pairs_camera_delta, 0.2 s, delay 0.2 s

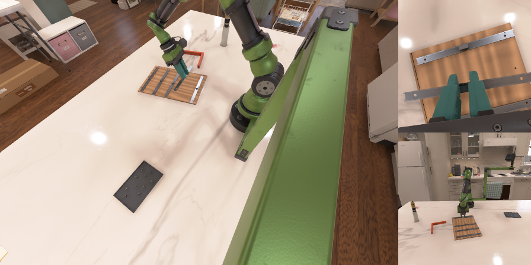R -71 -284 690, 42 59 69, -39 80 -46, 17. Camera 530, 0 -50 -87

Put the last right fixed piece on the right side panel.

position x=-14 y=+15 z=+10 rotation rx=+0.0 ry=-3.0 rz=-4.8 grip=-17
